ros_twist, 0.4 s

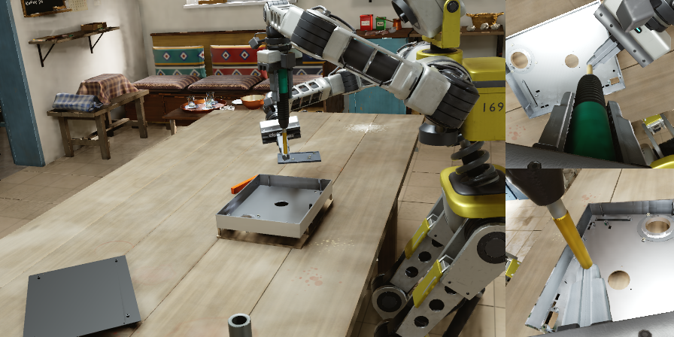R 424 -74 151, -23 85 -47, 97 22 -9, 0. L 422 -62 319, 0 0 -100, -72 -69 0, 31. Base. Camera 238 1359 647, 18 -92 -34, -98 -16 -7

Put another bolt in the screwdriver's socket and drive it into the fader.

right_twist: {linear: {x: 0.000, y: 0.000, z: 0.000}, angular: {x: 0.00, y: 0.00, z: 0.00}}
right_gripper: {position: 0.000}
left_twist: {linear: {x: 0.000, y: 0.000, z: 0.000}, angular: {x: 0.00, y: 0.00, z: 0.00}}
left_gripper: {position: 0.000}
cmd_vel: {linear: {x: 0.000, y: 0.000}, angular: {z: 0.000}}
